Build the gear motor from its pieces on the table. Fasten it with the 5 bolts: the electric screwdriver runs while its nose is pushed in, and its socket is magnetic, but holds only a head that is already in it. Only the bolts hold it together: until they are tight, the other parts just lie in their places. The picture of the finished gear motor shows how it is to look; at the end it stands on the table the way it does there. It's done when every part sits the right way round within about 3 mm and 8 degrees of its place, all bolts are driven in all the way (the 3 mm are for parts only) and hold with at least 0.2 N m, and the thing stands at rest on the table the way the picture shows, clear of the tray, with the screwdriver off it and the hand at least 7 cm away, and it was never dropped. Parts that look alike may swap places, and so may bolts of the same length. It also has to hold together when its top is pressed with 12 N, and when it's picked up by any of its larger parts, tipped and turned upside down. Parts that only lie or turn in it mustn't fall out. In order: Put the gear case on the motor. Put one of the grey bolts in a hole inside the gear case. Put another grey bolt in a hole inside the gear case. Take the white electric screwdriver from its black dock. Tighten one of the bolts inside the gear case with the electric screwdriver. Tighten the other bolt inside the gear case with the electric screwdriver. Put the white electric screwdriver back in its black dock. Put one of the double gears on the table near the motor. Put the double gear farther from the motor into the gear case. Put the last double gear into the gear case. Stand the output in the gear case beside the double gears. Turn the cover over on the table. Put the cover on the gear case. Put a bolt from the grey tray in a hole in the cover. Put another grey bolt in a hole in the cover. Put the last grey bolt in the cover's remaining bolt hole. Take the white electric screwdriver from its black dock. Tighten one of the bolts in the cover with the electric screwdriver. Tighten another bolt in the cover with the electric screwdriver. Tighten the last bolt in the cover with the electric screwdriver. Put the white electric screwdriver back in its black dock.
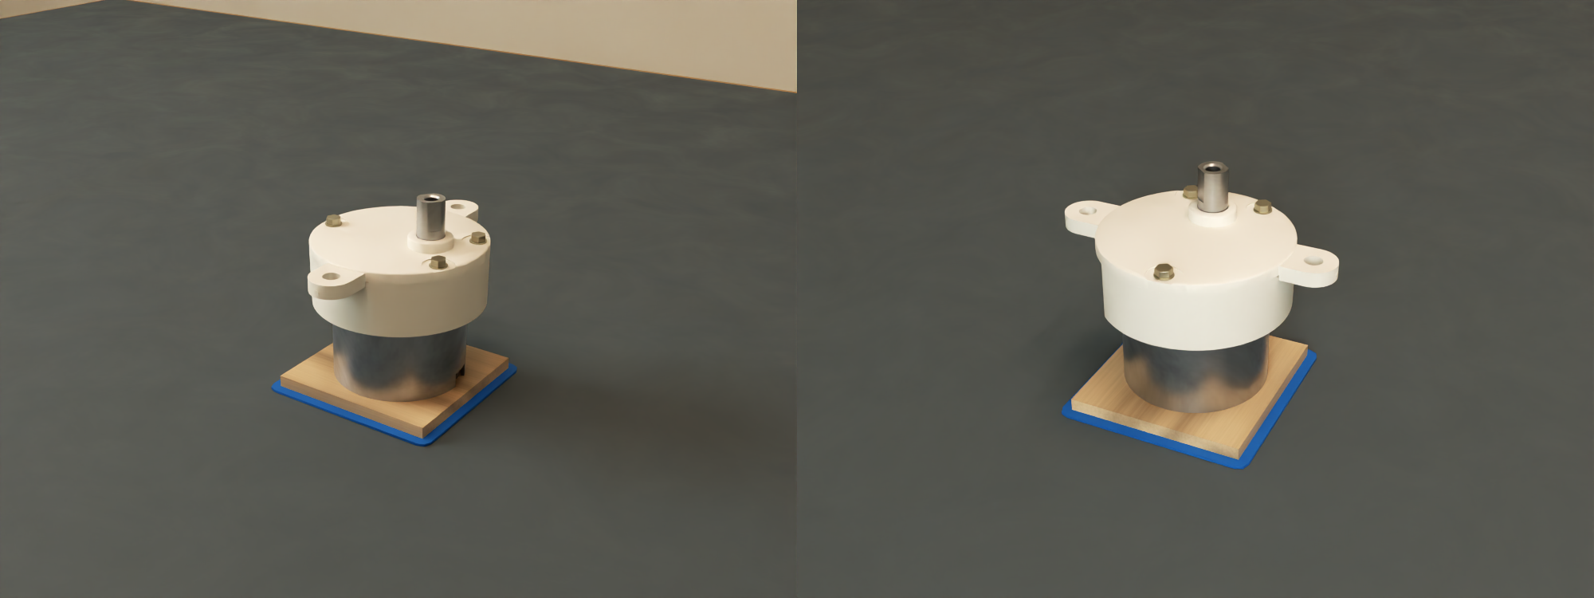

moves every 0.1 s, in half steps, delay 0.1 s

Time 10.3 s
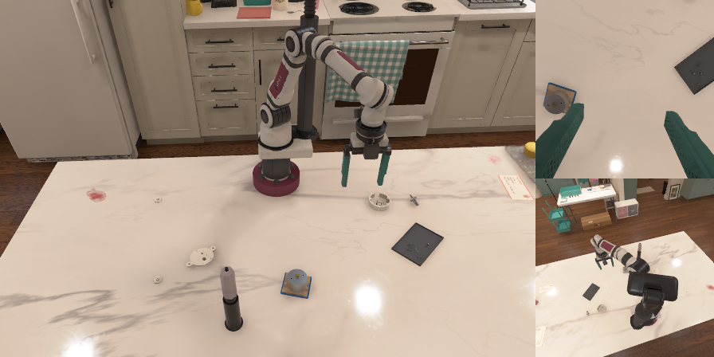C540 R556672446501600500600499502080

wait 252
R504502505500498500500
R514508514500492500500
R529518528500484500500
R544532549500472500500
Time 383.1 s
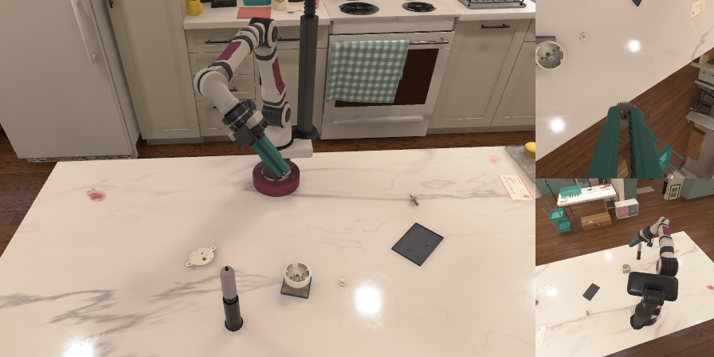C540 R508646429563571470571431486009

R592424507495484475500
R592424507498486476500
R587426508498486476500
R583426509498486476500
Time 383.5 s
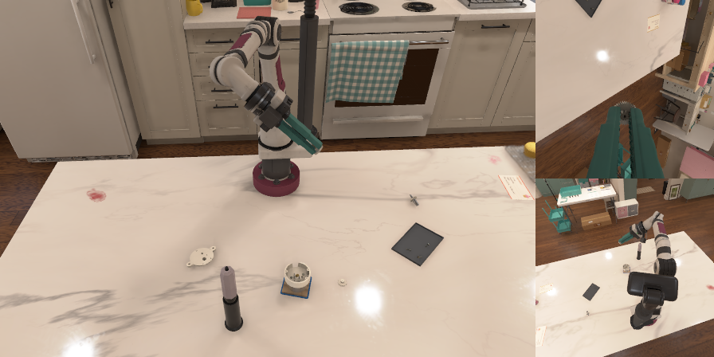C540 R526631431576560475561421494008

R582424507499484477500
R583424506499484477500
R585424508501486476500
R586426506502488475500
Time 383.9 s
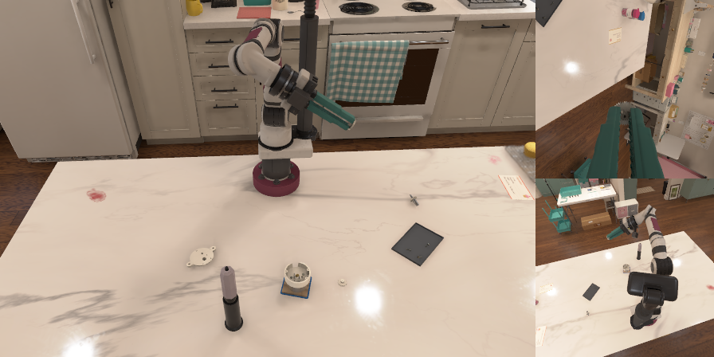C540 R542616433586549484549413501008

R586426506502488475500
R586426504502488475500
R585426505504488476500
R582430505504490476500
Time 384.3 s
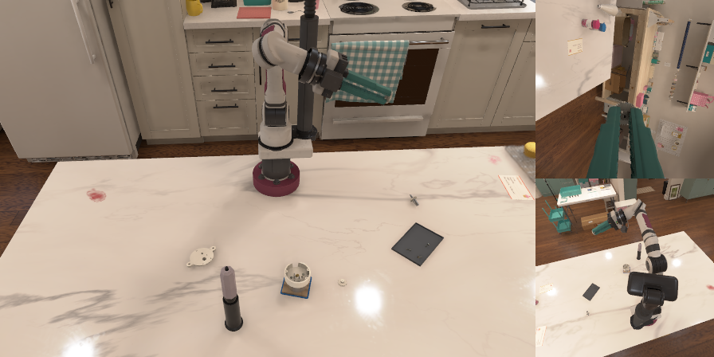C540 R560601434593535492535406502009

R579436504504492476500
R569448502505492481500
R552462503504494483500
R532476504
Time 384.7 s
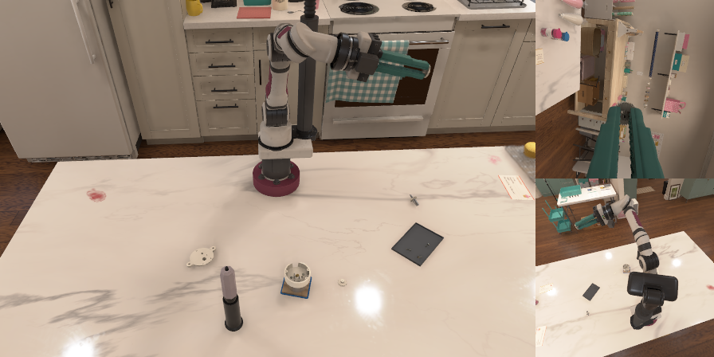C540 R575589435597522500522403501009

hold
hold
hold
hold
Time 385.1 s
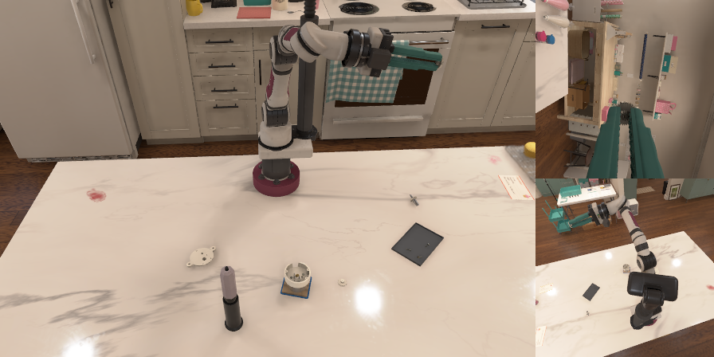C540 R579586436598518501518402501009

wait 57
R495510497504506502500
R484522493508512506500
R468548487516524513500
R455572483524536519500
R449590480528544524500
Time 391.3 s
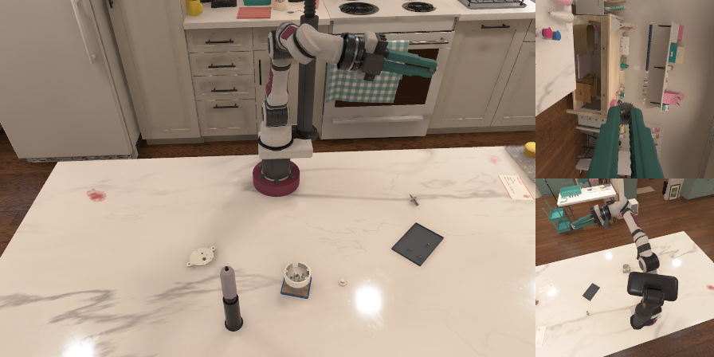C540 R576590434597521494521402493009

R448596478530546527500
R445596478532546526500
R442594481530546524500
R443596482531546521500
